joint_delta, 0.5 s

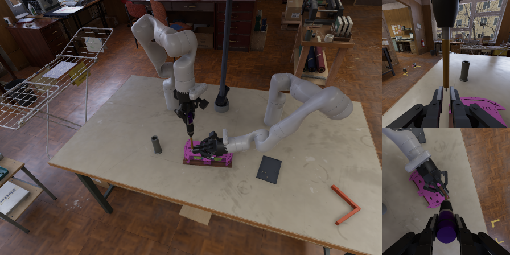R joints 16 38 -43 53 25 96 22, 506 -26 1113, 0 0 -100, 94 -33 0, 31. L joints -23 69 -42 120 72 -41 13, 499 -7 898, 25 -95 -21, -97 -25 0, 13. Camera 1136 250 1712, -66 -28 -69, -32 94 -8

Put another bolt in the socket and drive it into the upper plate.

R505499502482500516503484 L449461509540521512482500
